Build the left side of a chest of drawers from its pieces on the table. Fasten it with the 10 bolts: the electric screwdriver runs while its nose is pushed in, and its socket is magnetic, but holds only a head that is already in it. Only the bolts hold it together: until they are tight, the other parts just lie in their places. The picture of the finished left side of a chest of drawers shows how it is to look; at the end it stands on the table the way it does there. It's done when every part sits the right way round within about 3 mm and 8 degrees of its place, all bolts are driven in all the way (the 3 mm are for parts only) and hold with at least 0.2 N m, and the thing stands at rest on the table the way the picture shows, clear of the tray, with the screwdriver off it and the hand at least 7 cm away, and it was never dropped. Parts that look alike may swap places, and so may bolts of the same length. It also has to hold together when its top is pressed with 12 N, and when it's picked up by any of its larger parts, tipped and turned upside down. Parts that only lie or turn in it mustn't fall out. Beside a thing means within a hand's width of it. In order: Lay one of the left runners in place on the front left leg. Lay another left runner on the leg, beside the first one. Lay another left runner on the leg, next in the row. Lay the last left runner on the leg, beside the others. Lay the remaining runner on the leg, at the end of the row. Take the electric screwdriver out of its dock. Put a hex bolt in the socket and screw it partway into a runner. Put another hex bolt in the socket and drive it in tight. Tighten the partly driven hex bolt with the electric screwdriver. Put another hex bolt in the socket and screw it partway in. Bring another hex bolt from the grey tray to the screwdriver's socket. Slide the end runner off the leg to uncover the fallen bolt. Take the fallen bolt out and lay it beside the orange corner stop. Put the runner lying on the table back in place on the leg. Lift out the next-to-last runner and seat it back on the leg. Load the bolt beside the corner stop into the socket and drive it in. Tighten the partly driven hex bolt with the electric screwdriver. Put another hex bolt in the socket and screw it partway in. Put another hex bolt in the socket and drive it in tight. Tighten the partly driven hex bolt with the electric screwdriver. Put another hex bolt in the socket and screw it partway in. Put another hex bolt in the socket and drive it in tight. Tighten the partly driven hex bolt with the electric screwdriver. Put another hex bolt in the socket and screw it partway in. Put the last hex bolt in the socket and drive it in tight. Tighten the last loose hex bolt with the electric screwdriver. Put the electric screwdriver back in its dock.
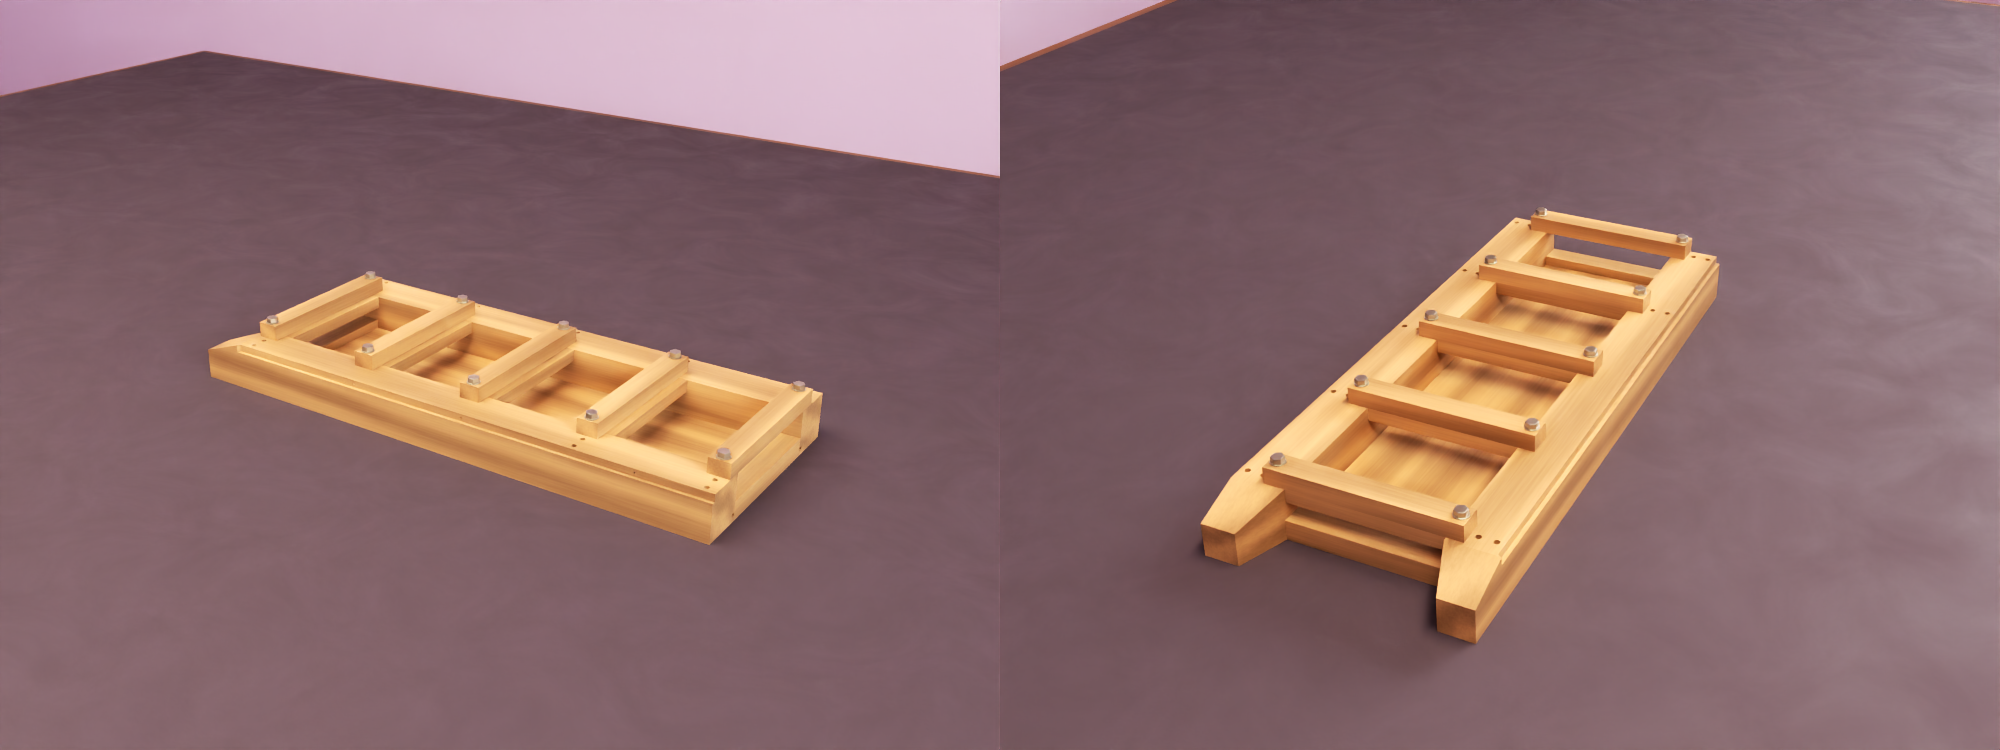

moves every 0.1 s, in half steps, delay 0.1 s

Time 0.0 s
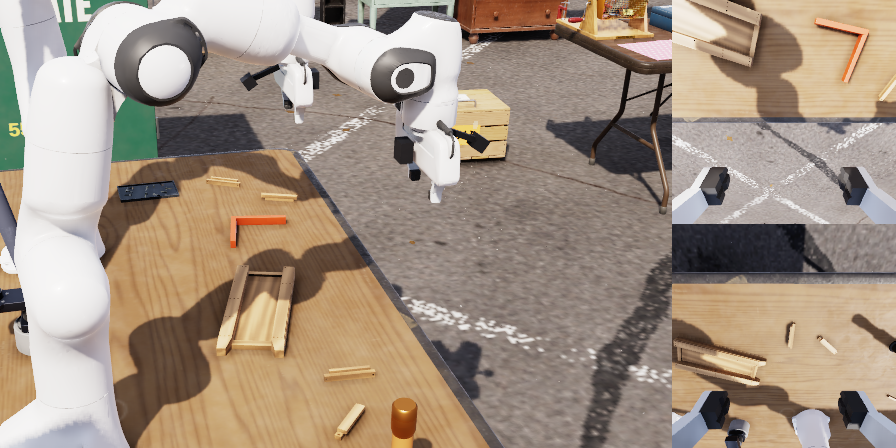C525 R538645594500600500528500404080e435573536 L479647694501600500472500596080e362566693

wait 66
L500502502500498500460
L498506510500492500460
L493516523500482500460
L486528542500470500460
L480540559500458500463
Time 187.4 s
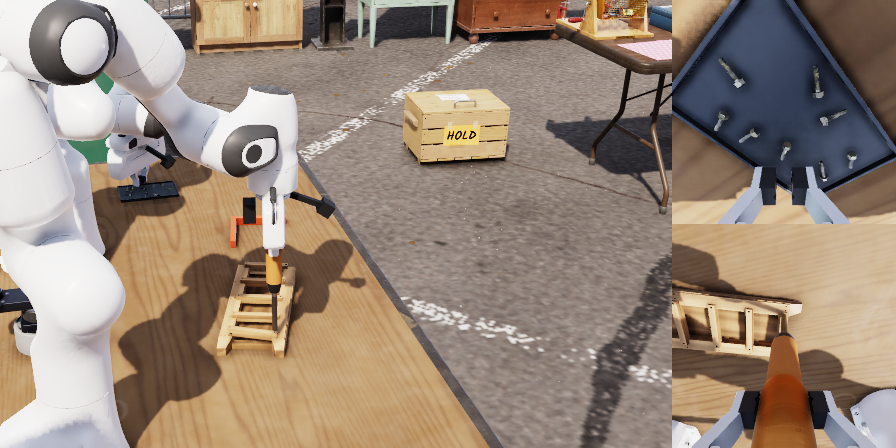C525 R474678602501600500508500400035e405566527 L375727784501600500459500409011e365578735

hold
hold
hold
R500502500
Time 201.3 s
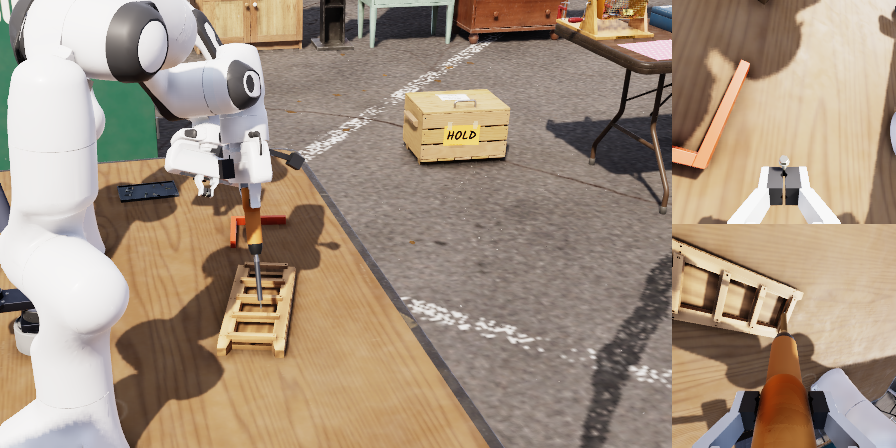C525 R461666627510594469543467416035e415569541 L429709725501565424410467470002e381575719

R477444544514450521500 L559480407464514477500
R485448558515452517500 L559480407466512477500
R491454568515454515500 L555482405468510477500
R494460572514458513500 L551484406468508477500e531522518
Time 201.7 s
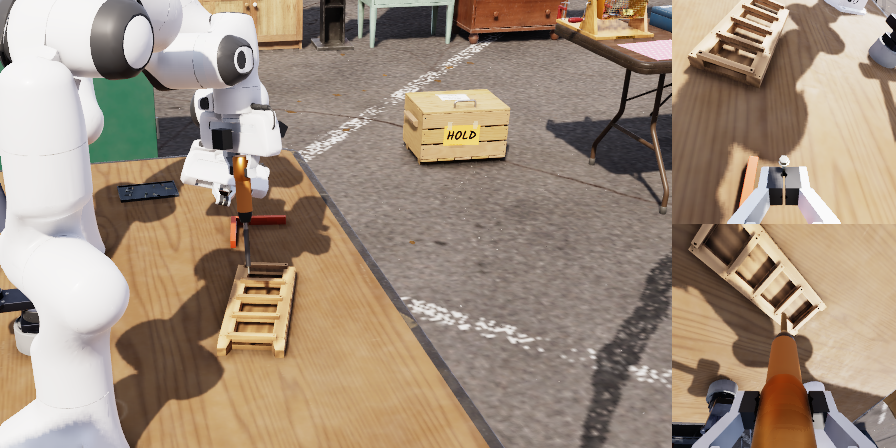C525 R457655639505598482575484436035e413569541 L441705705501545411403477487002e388578721

R495464578514460511500 L547484405468506477500
R495466580515462509500 L544484407470506478500
R495468580513466507500 L541486404472504478500
R493474578511470504500 L534490407473502481500
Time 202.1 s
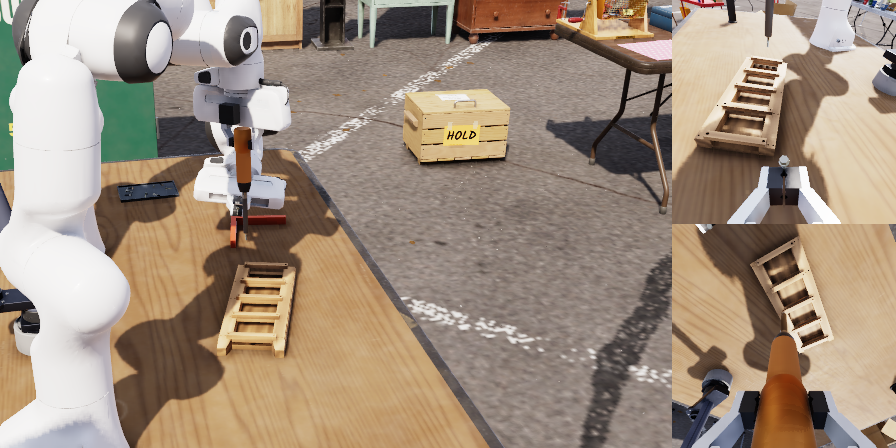C525 R456648656502600493591496459035e419572548 L451702684502525403400491496002e395583724

R493482568511474504500 L526492419480502486500
R495492556509478504500 L518496438486500489500
R496502540508486502500 L512498461
R497510524504492501500 L507500477496498497500
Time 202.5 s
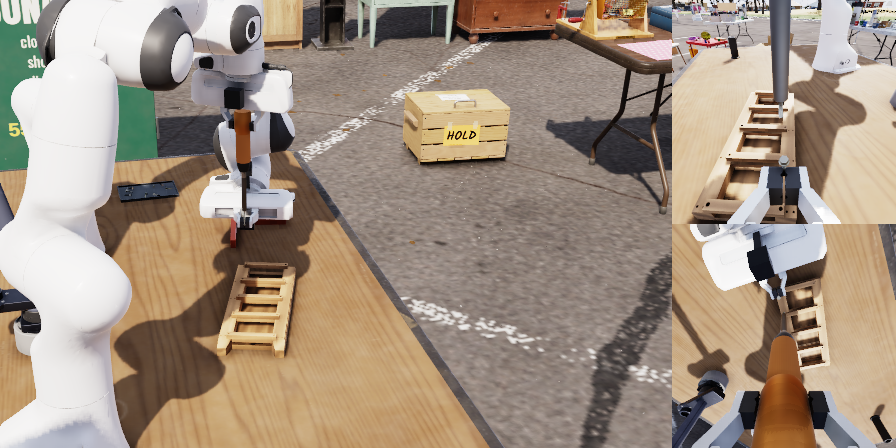C525 R455646668500600499597500475035e424575554 L455701671502514401400499498002e400587724

R500510510
R502510502
L500500500
hold
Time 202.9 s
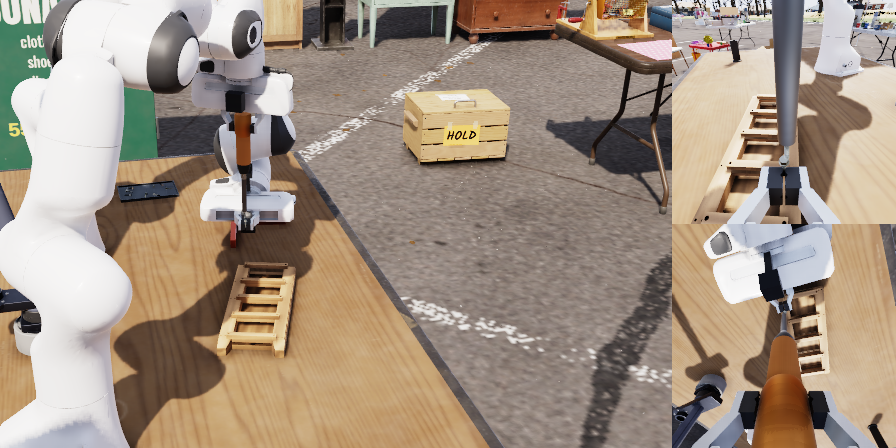C525 R455648670500600500597501476035e425576555 L455701669503513401400500497002e400587724

hold
hold
hold
hold
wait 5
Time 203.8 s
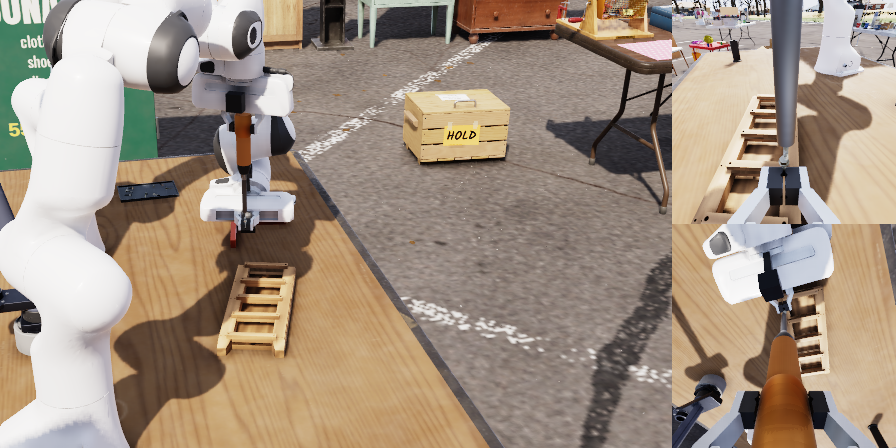C525 R455648670500600500597500476035e425576555 L455701669503513401400500497002e400587724

hold
hold
hold
hold
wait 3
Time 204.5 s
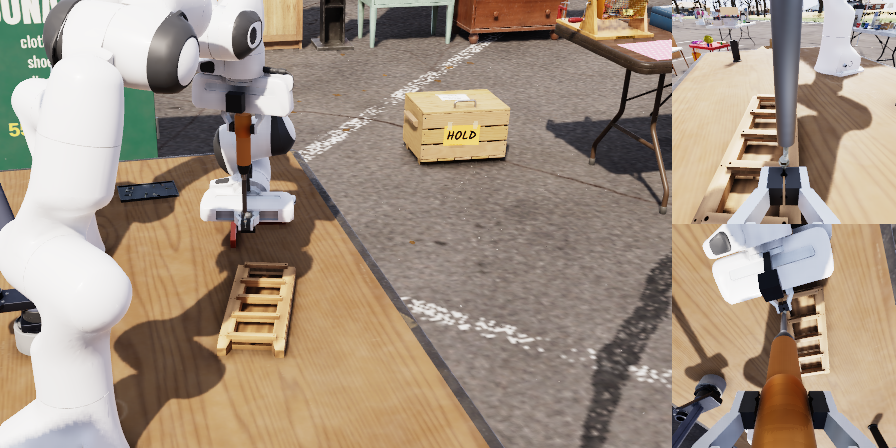C525 R455648670500600500597500476035e425576555 L455701669503513401400500497002e400587724

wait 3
R500508498
R502518498
R502520498
R502518498 L500496500
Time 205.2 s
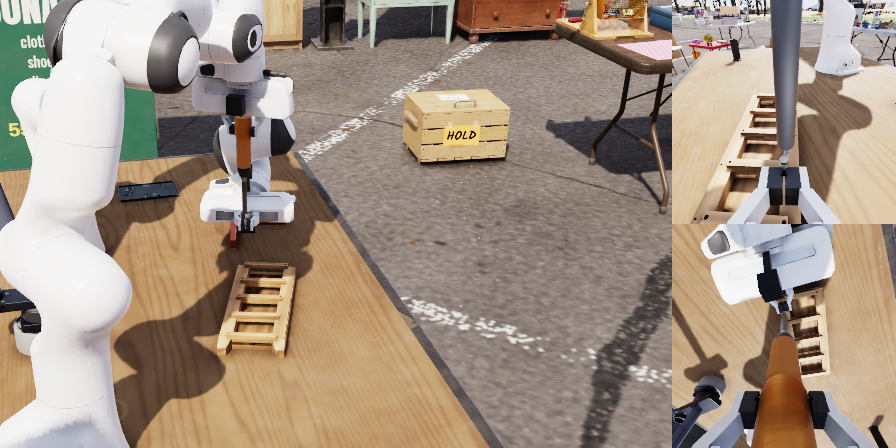C525 R455650669499600501597501476035e425576555 L455702669503514401400500497001e400587724

R500516498
R500516498 L500496500
R500512500
hold
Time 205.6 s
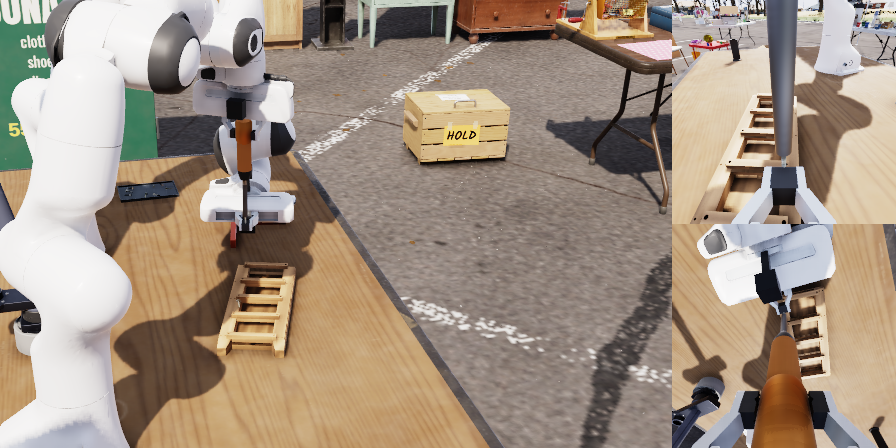C525 R455652669500600500597501476035e425576555 L455701669503514401400500497000e400587724

R500496500 L500500500500500500500
hold
hold
hold
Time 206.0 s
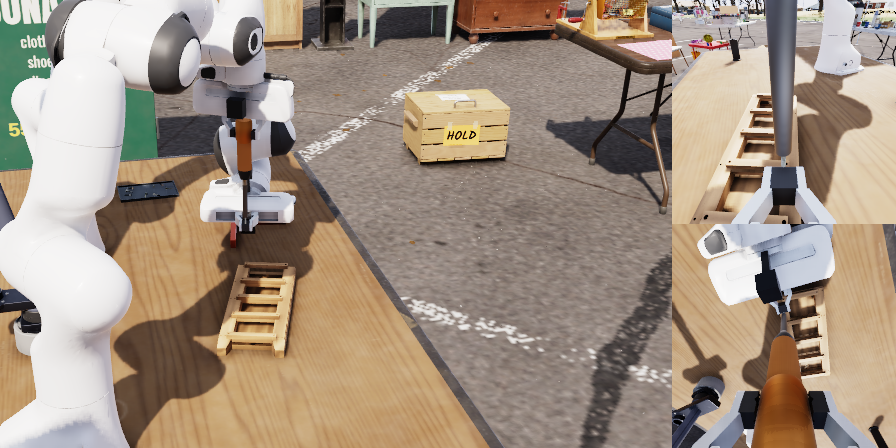C525 R455651669500600500597500476035e425576555 L455702669503514401400500497000e400587724

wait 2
L500498502500500500514
L501498506500500500510
L501498515
L499500526
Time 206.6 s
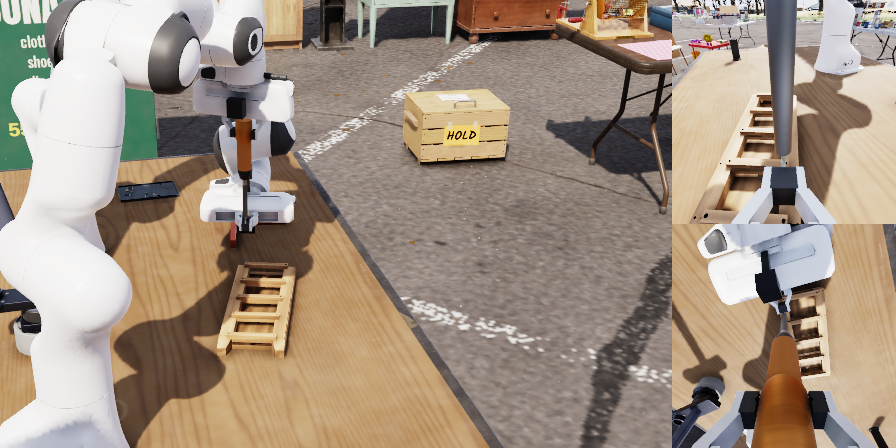C525 R455651669500600501597500476035e425576555 L455701670502514401400500497009e400587724

L499502536502500500500
L498502544
L500502545
L499502538
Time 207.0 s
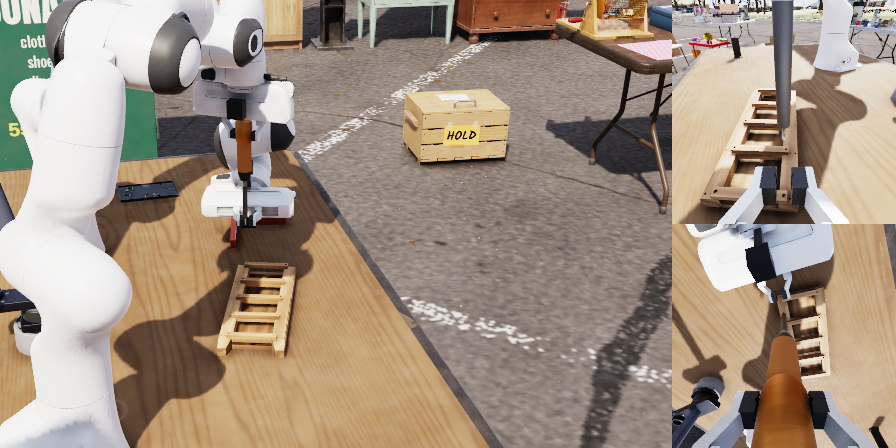C525 R455652669500600500597500476035e425576555 L455702678503515401400500497010e399587727

L499502526
hold
hold
hold
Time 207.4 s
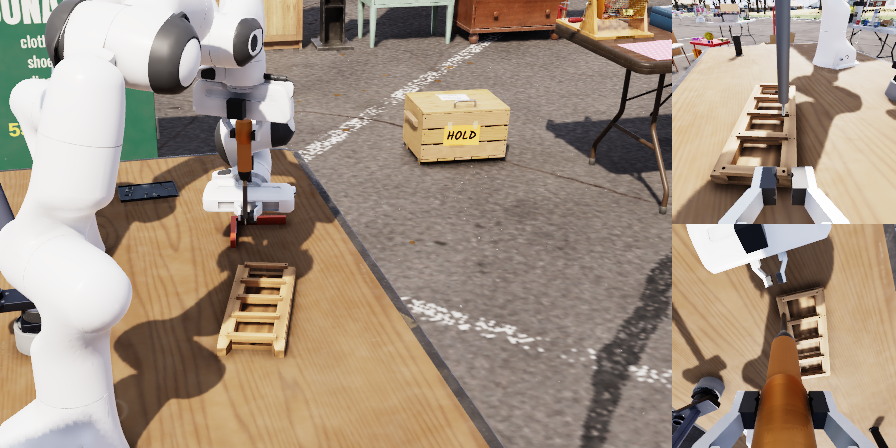C525 R455652669500600500597500476035e425576555 L454702683503515401400500497010e398588728

L500500500
hold
hold
hold
hold
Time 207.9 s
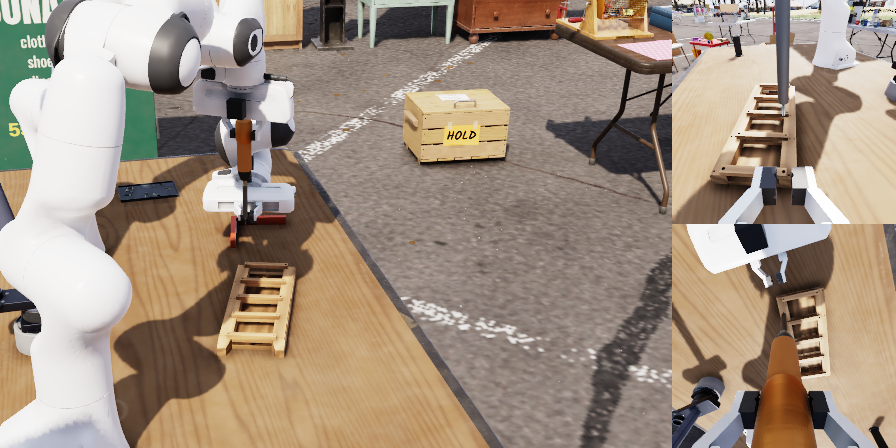C525 R455652669500600500597500476035e425576555 L454702683503515401400500497010e398588728

hold
hold
hold
hold
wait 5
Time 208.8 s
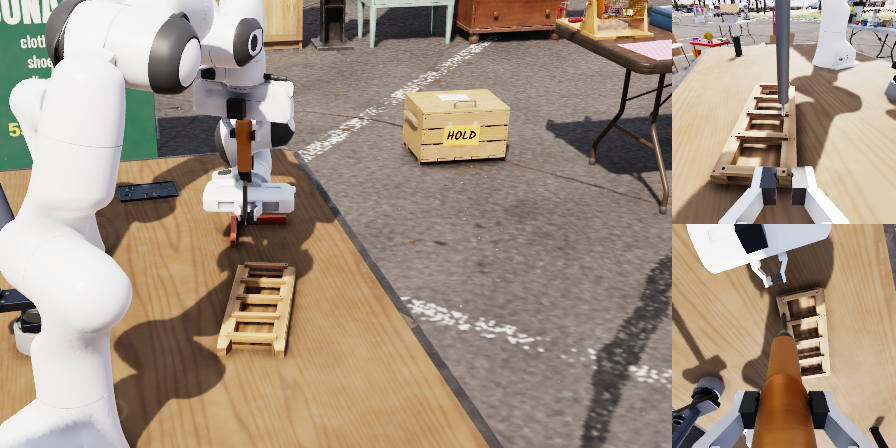C525 R455652669500600500597500476035e425576555 L454702683503515401400500497010e399588728

hold
hold
hold
hold
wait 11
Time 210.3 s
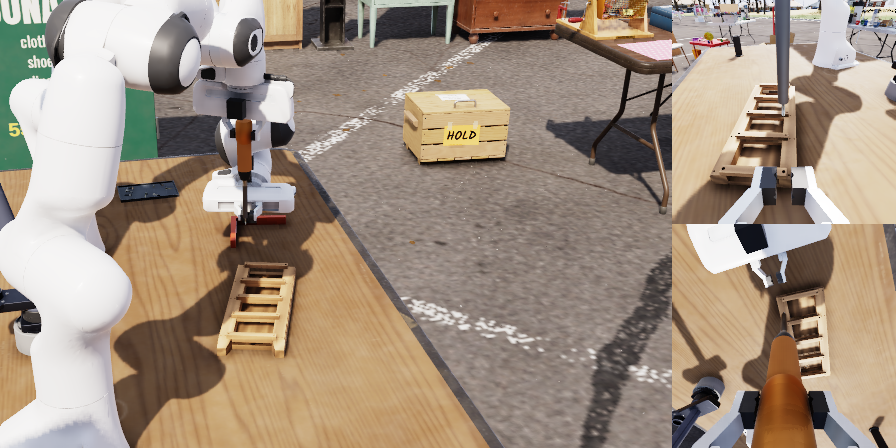C525 R455652669500600500597500476035e425576555 L454702683503515401400500497010e399588728

hold
hold
hold
hold
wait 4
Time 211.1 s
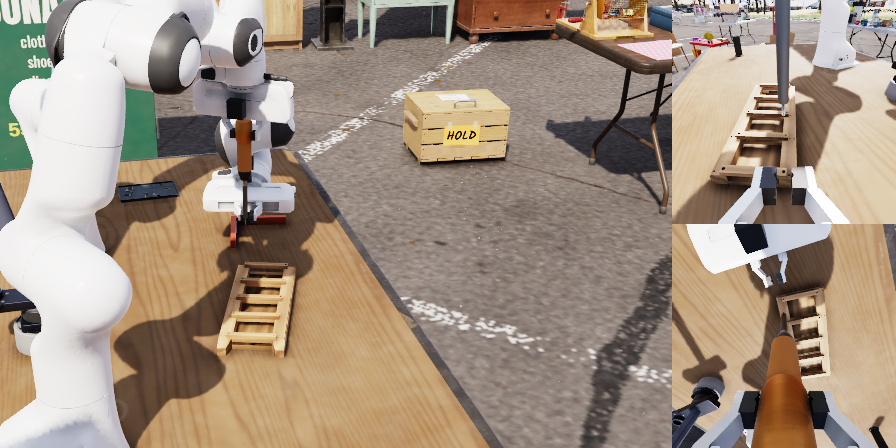C525 R455652669500600500597500476035e425576555 L454702683503515401400500497010e399588728

hold
hold
hold
hold
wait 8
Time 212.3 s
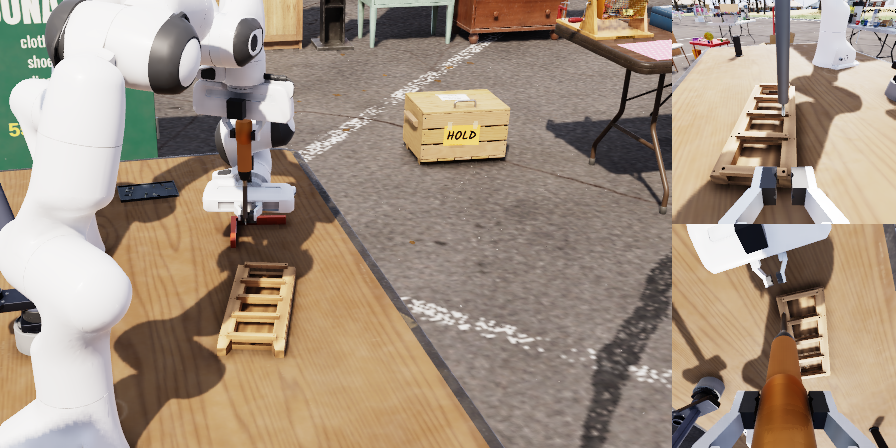C525 R455652669500600500597500476035e425576555 L454702683503515401400500497010e399588728

hold
hold
hold
hold
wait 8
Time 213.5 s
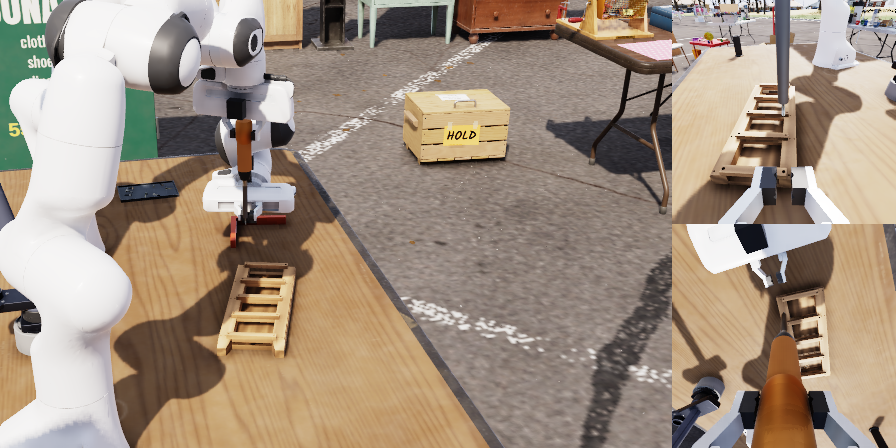C525 R455652669500600500597500476035e425576555 L454702683503515401400500497010e399588728

hold
hold
hold
hold
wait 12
